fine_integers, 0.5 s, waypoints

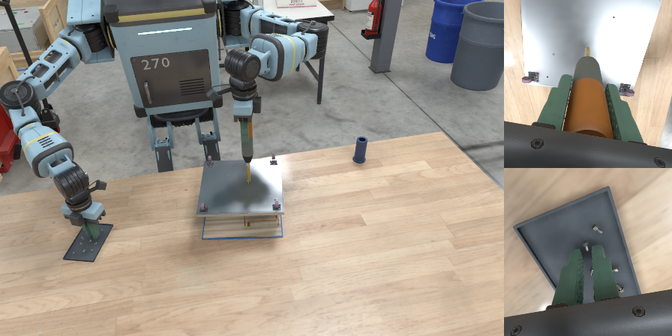R 518 -310 19, 0 -1 -100, 44 90 0, 11. L 502 190 296, 1 -1 -100, -96 27 -1, 34. Base. Camera 1445 56 927, -77 12 -62, 18 98 -4
51791,-30980,1923,7139,30551,-84,1081,50244,18987,29646,18924,-25056,165,3444,0,0,0

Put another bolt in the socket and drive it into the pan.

51769,-31048,1465,7131,30546,-85,1081,50262,18957,29628,18924,-25057,156,89,11,8,0
